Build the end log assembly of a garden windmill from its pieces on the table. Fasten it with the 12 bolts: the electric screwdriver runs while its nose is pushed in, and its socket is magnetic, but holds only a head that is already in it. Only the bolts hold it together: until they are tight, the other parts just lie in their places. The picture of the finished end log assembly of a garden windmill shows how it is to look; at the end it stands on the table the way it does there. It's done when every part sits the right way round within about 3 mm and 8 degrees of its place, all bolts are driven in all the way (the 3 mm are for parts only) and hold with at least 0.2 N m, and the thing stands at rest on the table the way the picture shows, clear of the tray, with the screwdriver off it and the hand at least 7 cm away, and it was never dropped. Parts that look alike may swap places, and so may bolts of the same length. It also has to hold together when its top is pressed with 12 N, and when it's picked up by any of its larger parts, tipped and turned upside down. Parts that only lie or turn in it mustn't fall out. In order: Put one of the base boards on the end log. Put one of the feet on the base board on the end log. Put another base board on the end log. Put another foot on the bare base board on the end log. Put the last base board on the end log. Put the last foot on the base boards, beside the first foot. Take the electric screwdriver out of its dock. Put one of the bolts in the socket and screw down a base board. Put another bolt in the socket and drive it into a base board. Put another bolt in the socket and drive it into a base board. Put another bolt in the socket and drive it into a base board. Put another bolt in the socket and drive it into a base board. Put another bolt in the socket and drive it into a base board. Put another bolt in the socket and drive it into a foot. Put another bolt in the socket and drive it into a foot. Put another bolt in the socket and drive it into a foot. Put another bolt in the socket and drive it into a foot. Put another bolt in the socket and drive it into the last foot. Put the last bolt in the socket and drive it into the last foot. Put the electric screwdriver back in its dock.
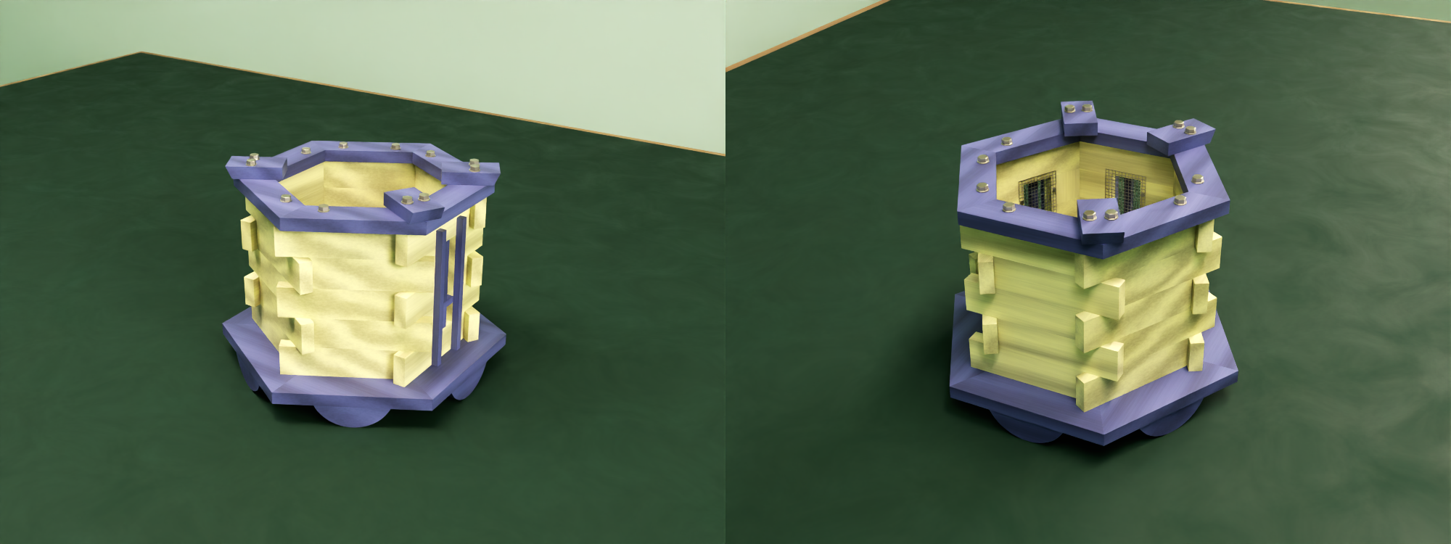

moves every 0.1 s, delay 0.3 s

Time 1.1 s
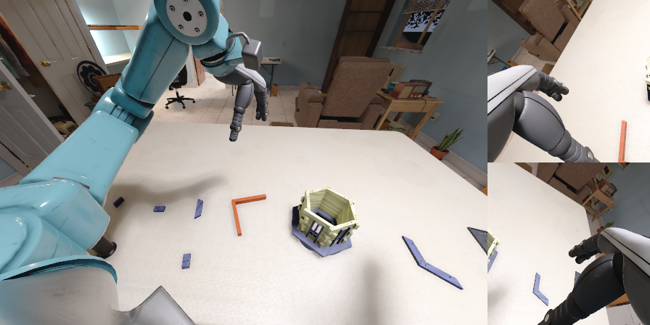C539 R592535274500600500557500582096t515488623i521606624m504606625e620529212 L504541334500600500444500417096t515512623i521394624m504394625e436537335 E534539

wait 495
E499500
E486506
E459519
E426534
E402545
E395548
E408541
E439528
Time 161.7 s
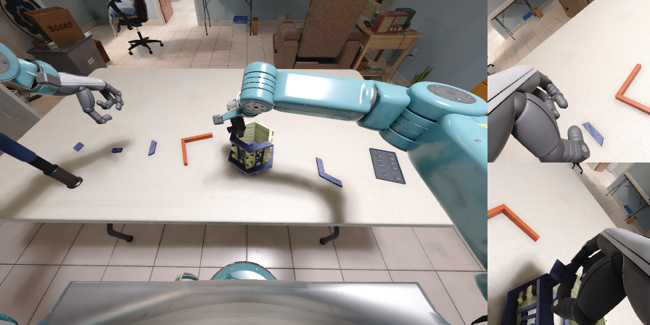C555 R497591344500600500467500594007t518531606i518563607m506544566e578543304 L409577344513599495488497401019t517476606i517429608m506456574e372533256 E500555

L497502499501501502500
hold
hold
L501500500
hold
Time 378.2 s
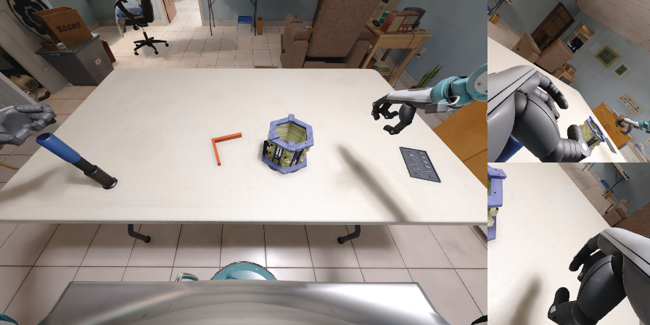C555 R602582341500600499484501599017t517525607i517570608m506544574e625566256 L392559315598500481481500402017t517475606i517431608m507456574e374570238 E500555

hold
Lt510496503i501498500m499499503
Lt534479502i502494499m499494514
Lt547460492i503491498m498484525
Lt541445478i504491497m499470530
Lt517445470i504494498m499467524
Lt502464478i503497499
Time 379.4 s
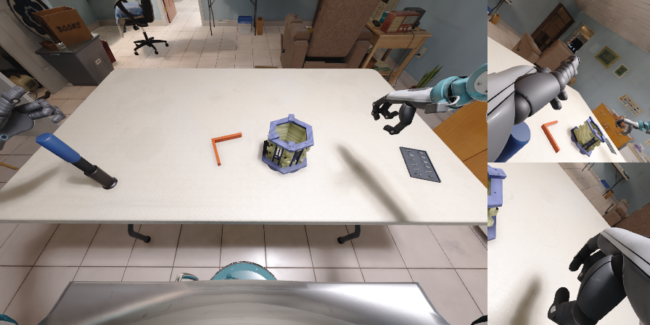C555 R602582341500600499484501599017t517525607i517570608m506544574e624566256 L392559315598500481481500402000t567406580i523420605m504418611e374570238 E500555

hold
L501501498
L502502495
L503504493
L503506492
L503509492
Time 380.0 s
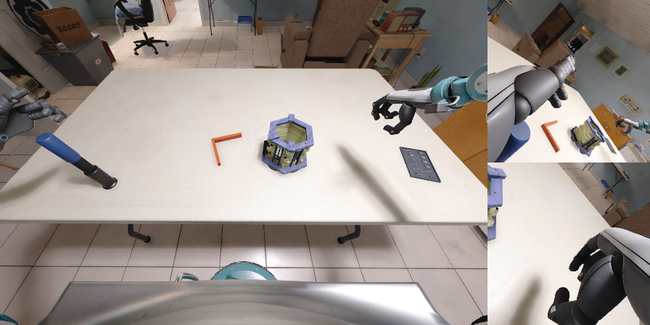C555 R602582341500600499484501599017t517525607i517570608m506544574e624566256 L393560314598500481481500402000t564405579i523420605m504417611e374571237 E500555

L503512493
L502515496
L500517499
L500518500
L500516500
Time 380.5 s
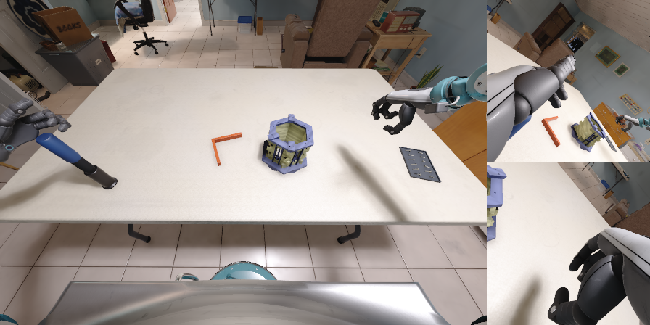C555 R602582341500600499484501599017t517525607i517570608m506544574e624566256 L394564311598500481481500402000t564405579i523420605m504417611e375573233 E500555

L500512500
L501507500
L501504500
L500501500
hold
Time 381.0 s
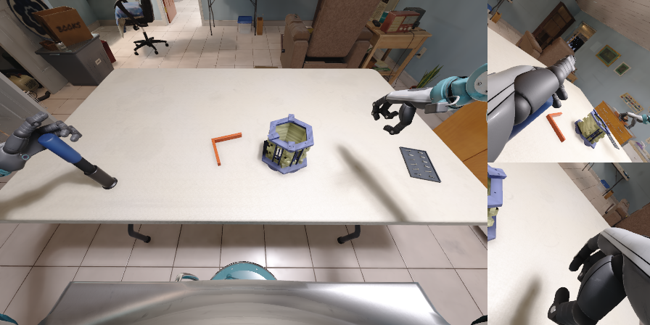C555 R602582341500600499484501599017t517525607i517570608m506544574e624566256 L394572311598500481481500402000t564405579i523420605m504417611e377577234 E500555

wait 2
L500501500
L500502500
L500503500
L500503500
L500503500
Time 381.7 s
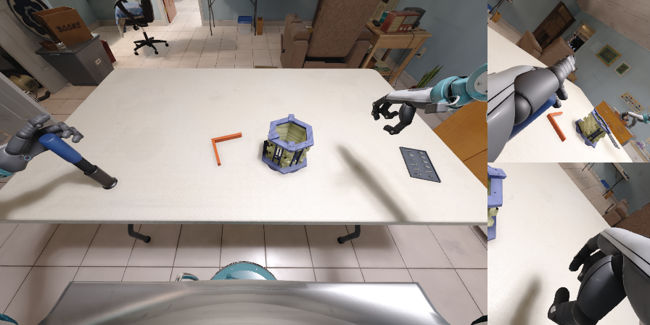C555 R602582341500600499484501599017t517525607i517570608m506544574e624566256 L394573311598500481481500402000t564405579i523420605m504417611e377577234 E500555

L500503500
L500503500
L500503500
L500503500
hold
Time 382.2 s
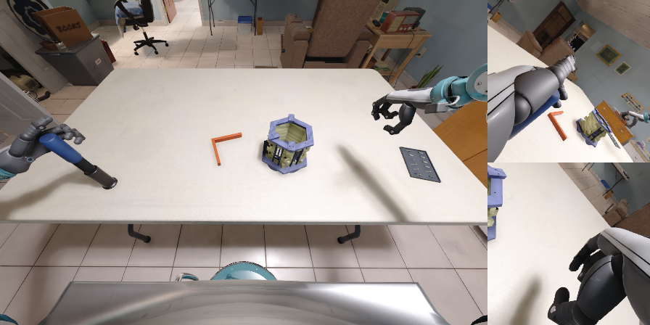C555 R602582341500600499484501599017t517525607i517570608m506544574e624566256 L394574311598500481481500402000t564405579i523420605m504417611e378577234 E500555

hold
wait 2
Li500506497m500506497
Li500513493m500514492
Li500513493m500514492
Li500512492m500513491
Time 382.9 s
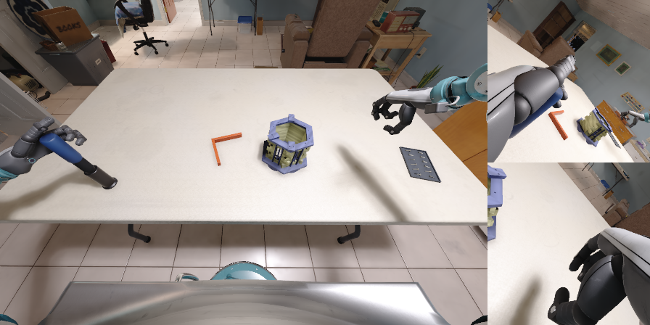C555 R602582341500600499484501599017t517525607i517570608m506544574e624566256 L394575311598500481481500402000t564405579i523420605m504417611e378578234 E500555

Li500510491m500511490
Li500508490m501510489
Li499507490m501508489
Li499498502m500506489
Lm500507488
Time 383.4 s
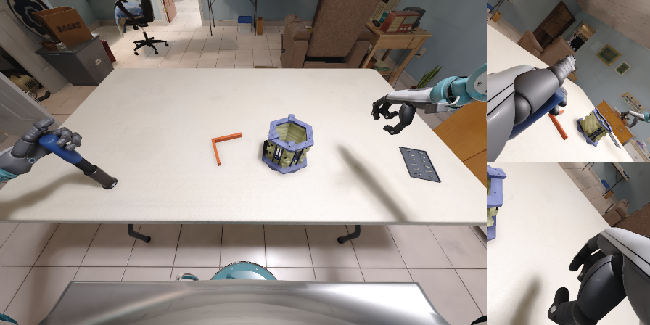C555 R602582341500600499484501599017t517525607i517570608m506544574e624566256 L394575311598500481481500402000t564405579i523439591m505438596e378578234 E500555

L500500500m500507488
Li500501498m500501499
Lm500501498
Li500504496m500501497
Li500504495
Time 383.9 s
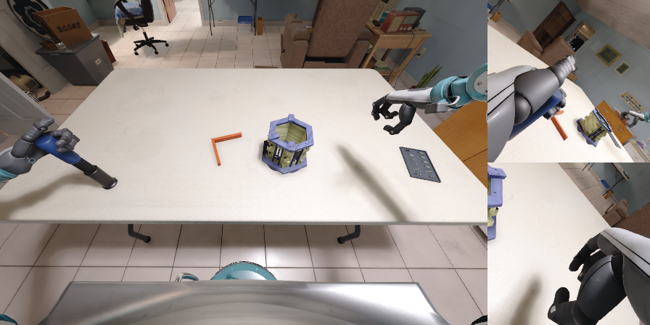C555 R602582341500600499484501599017t517525607i517570608m506544574e624566256 L395575311598500481481500402000t565405579i522438592m505447584e378578234 E500555

Li500504495m500502495
Li500504495m500502495
Li501503495m500502494
Li500503495m500502494
Li500503495m500502494
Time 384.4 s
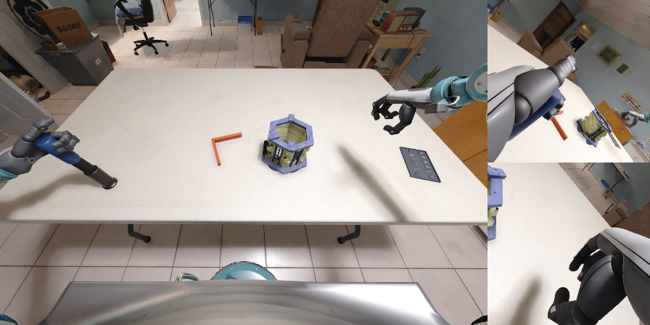C555 R602582341500600499484501599017t517525607i517570608m506544574e624566256 L394575311598500481481500402000t565405579i522444586m505447584e378578234 E500555

hold
Li500503495m500502494
hold
Lm500502494
Li500502495m500502494
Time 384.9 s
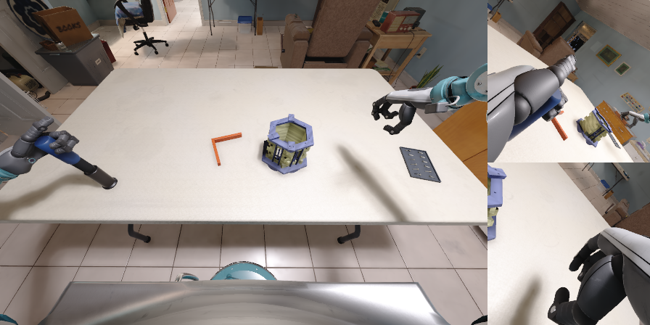C555 R602582341500600499484501599017t517525607i517570608m506544574e624566256 L394575311598500481481500402000t565405579i522447584m505450582e378578234 E500555

Li500502495
Li500502495
Li500502495m500502494
hold
Li500502495
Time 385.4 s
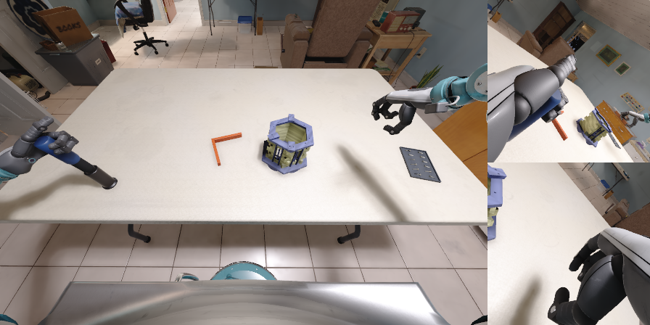C555 R602582341500600499484501599017t517525607i517570608m506544574e624566256 L394575311598500481481500402000t565405579i522449583m505452582e378578234 E500555

Lm500501494
hold
Li500502494m500501494
hold
hold
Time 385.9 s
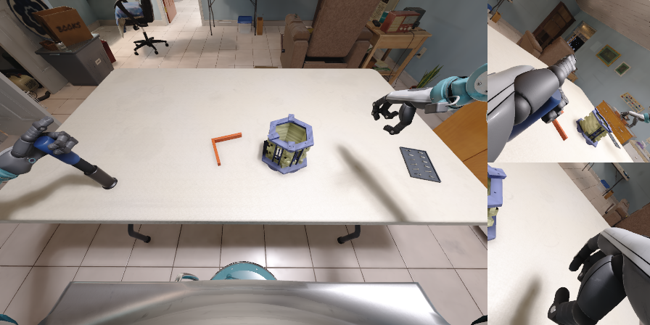C555 R602582341500600499484501599017t517525607i517570608m506544574e624566256 L394575311598500481481500402000t565405579i522450583m505453581e378578234 E500555

Lm500501494
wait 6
Li500502495
hold
hold
hold
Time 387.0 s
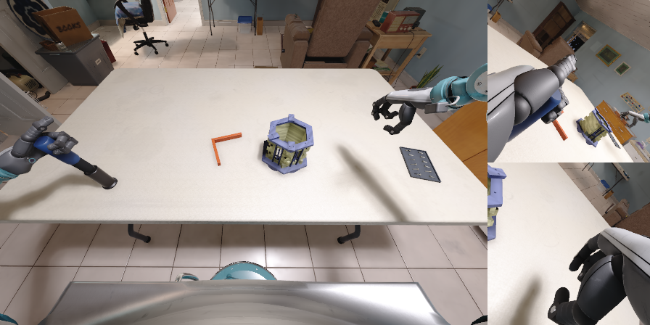C555 R602582341500600499484501599017t517525607i517570608m506544574e624566256 L394575311598500481481500402000t566405579i522451582m505453581e378578234 E500555

Li500502494m500501494
hold
hold
hold
hold
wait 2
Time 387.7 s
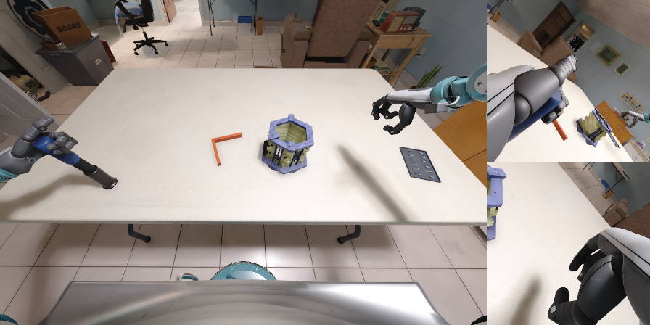C555 R602582341500600499484501599017t517525607i517570608m506544574e624566256 L394575311598500481481500402000t566405579i522452582m505454581e378578234 E500555

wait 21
Rt500501500i500499500
R499502498500502500500t500505500i500495500 L500498500
R499505495501506501500 L500495500
R498510491501512502500i500495500 L500489499
R498515487501518502500i500497500 L500483499
R496521483501523503500t500501500 L500478499m500501494
R495525480502528504500t500502500 L500474500
R494527478502530504500t500500499i501497499m500500499 L500472500
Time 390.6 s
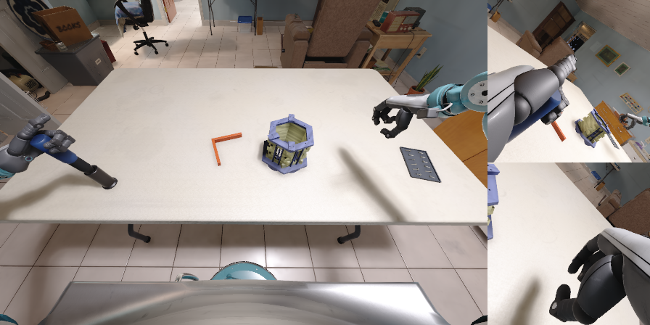C555 R601586338498600501500499600010t517530607i518564608m506544574e625568251 L395571310598499481481500402000t566405579i522452582m505455580e377577233 E500555

R494528477502530504500t500501499i501496499m500500497 L500473500m500500494
R494528477502530504500t500501499 L500473500e499497503
R494527477501530504500t500501500i499501500m500500501 L501473500
R494525479501528504500i499502501 L504473501
R495522481501524503500 L509473501500501501500
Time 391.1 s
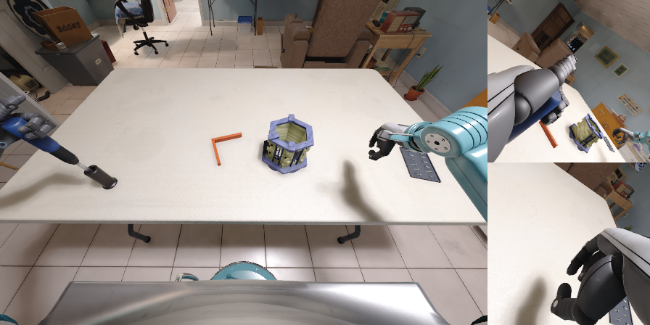C555 R598600326493599507551497586006t517531606i519561607m506544572e622578241 L394558310598500481481500402000t566405579i522453582m505456580e375573233 E500555

R496516486501518502500t500499500 L519474500500503501500
R498510491500513501500 L528474499501505500500
R499506495500507501500 L537475499500506500500i500501495m500500495
L543475499500507500500
L545475498500508500500
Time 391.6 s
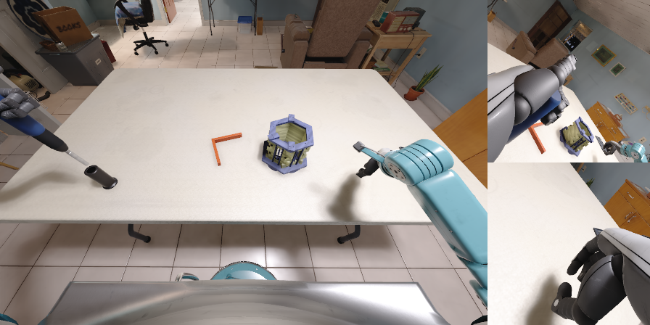C555 R596610318492599513580499559007t517531606i518563608m506544574e615588237 L402544311597500477477500403000t566405579i522453582m505456580e374570235 E500555

L546476499500508500500e503501517
L546476499500507500500
L547475499500507500500
L547476498500507500500
L547476498500507500500
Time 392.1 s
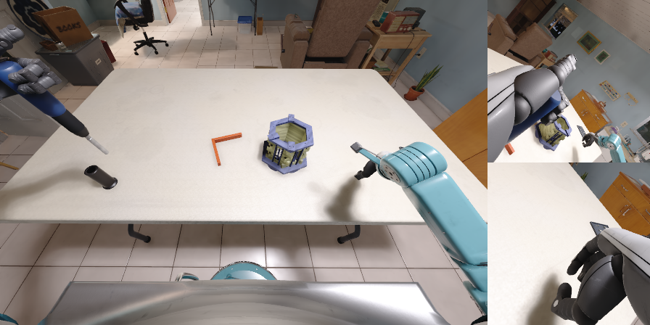C555 R595611318491599513582500558007t517531606i518563608m506544574e614588237 L423532310594499465465499406000t566405579i522453582m505456580e374570240 E500555

L547477499500507500500
L547478500500507499500
L547481500500507499500
L549486499500507500500
L550491499500507500500
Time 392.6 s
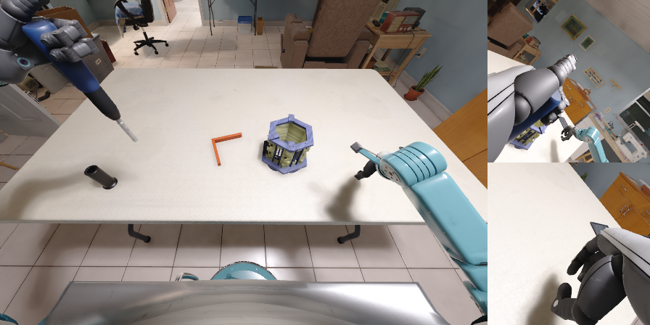C555 R595611318491599513582499558007t517531606i518563608m506544574e614588237 L450519308587498450450499413000t566405579i522453582m505456580e377565257 E500555

L551496499500507500500
L553498498501507500500
L555499498501507500500
L555499499500507500500
L554500501500507500500
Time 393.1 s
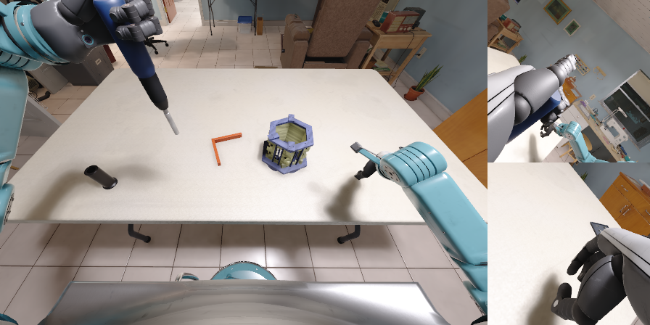C555 R595611318491599513582499558007t517531606i518563608m506544574e614588237 L477515306578497438438499422000t566405579i522453582m505456580e388565275 E500555

L554500501500507500500e537496528
L554500500500507500500
L550499499501506500500
L544499500501505500500
L533499500500504500500
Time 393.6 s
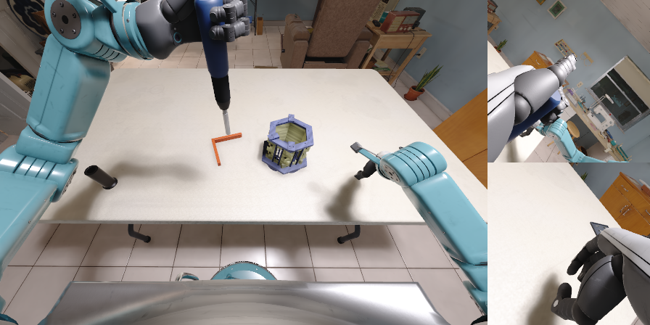C555 R595611318491599513582499558007t517531606i518563608m506544574e614588237 L502515306569496428428499430000t566405579i522453582m505456580e404565289 E500555

L522500499500502500500
L511500499
L504500500501500500500
hold
L500499500
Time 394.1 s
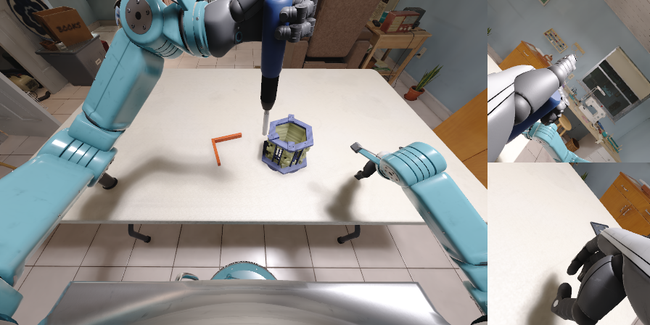C555 R595611318491599513582500558007t517531606i518563608m506544574e614588237 L519515305563496423423499437000t566405579i522453582m505456580e421563297 E500555

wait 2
B502495500
B506486500
B510476500
B514466500
B517458500
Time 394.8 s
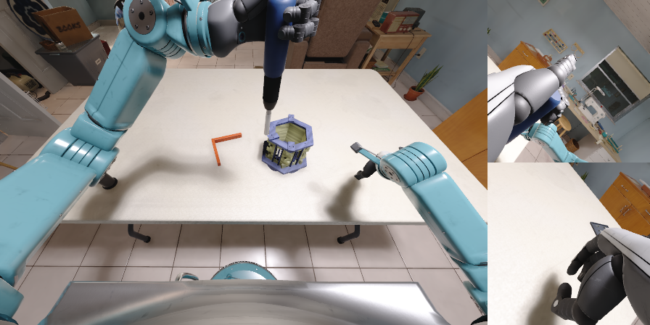C555 R597611318491599513582499558007t517531606i518563608m506544574e617588238 L521514305563496423423500437000t566405579i522453582m505456580e424563298 E500555

B520451500
B522446500
B523442501
B524441501
B524441500
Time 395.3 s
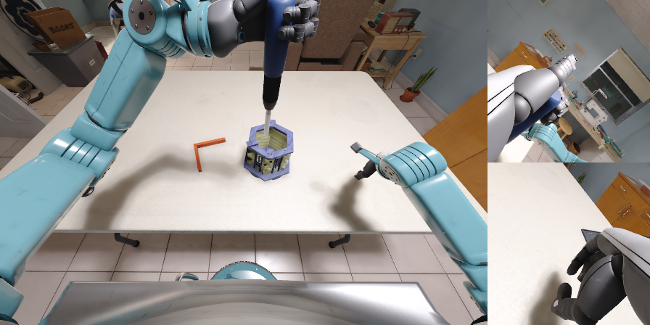C555 R601612320491599513581499558007t517531606i518563608m506544574e624589241 L525515307564496423423500436000t566405579i522453582m505456580e431564300 E500555

B523443500
B521447500
B519453500
B517461500
B513469500
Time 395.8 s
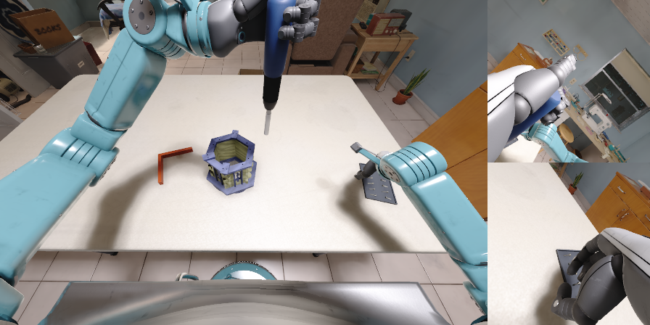C555 R593614317491599513581500559007t517531606i518563608m506544574e612591236 L517517303564496423423500436000t566405579i522453582m505456580e419566295 E500555

B509478500
B505488500
hold
hold
hold
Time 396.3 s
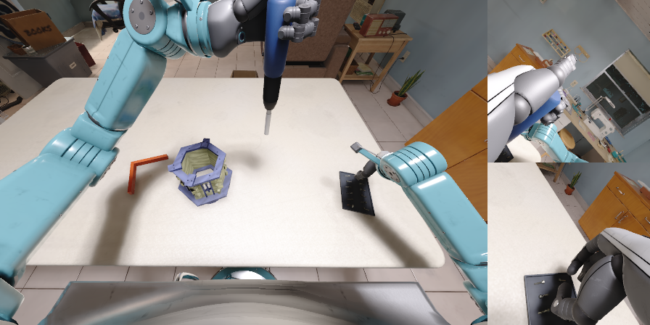C555 R594612318491599513581500559007t517531606i518563608m506544574e614589238 L519516305564496423423500436000t566405579i522453582m505456580e421564296 E500555

hold
hold
hold
hold
hold
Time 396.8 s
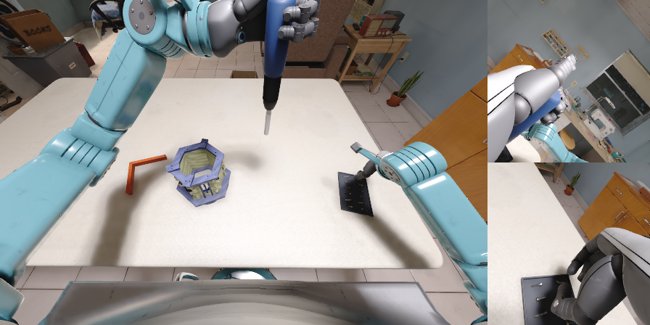C555 R596613319491599513581500558007t517531606i518563608m506544574e615590238 L521516306564496423423500436000t566405579i522453582m505456580e422565298 E500555

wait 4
R500504499
R500510499
R501518498
R501525497
R501527497
R501526497
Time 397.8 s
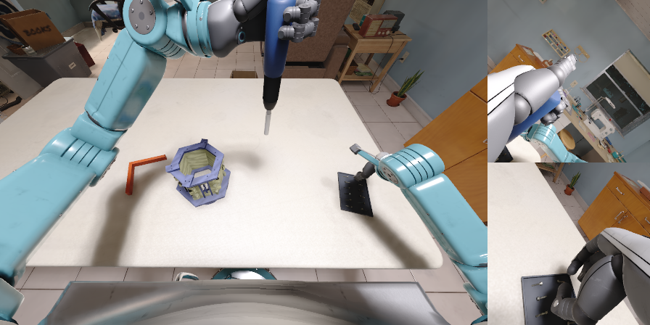C555 R596615319491599513581500558007t517531606i518563608m506544574e615591236 L520516306564496423423500436000t566405579i522453582m505456580e422565297 E500555

R501519498
R501511499
R500505500
hold
hold
